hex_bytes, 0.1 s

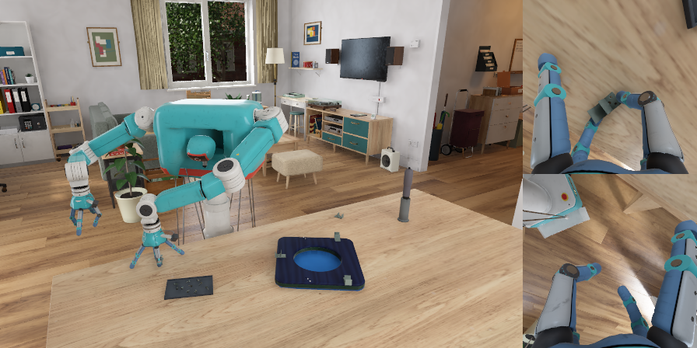R -672 604 1228, 0 100 0, -99 0 -16, 37, tips 0 -25 123, 96 0 109, 0 26 123, -94 0 111. L -379 691 1108, 4 100 2, 42 0 -91, 31, tips 0 21 123, 87 0 116, 0 -23 123, -88 0 115. Base. Camera 703, -1 32 95, 100 2 0

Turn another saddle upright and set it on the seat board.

800800800800800800B3C800800800800800800800800800800800800800800800800800800B9C8008117FF8008008008007F0800800800800800800800
